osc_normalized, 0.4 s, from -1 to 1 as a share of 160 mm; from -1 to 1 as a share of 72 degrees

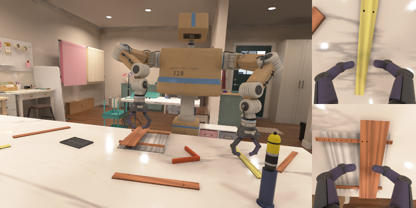R 405 -218 89, 0 0 -100, 5 -100 0, 35, tips 0 -26 130, 0 26 130. L 424 306 20, -1 0 -100, 33 -94 -1, 41, tips 0 29 130, 0 -29 130. Base. Camera 1321 96 378, -96 -23 -16, -24 97 4

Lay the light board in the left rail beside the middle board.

[0.000, 0.000, 0.000, 0.000, 0.000, 0.000, 0.44, 0.000, 0.000, 0.000, 0.000, 0.000, 0.000, 0.028, 0.012, -0.122, 0.001, 0.000, -0.095, 0.34, 0.000, 0.000, 0.000, 0.000, 0.000, 0.000, 0.000, 0.000, 0.000]
